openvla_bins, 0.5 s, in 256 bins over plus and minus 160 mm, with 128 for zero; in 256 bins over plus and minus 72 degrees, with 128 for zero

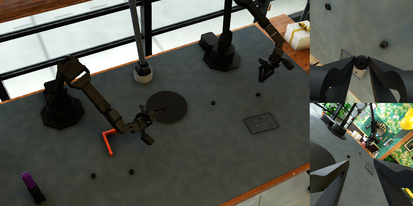R 33 30 1485, 82 -39 42, 43 -7 -90, 40. L 536 -115 1683, -33 89 31, 69 1 72, 20. Camera 1310, 0 -65 -76

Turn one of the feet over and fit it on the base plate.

151 132 142 141 141 142 155 47 147 89 102 135 156 58
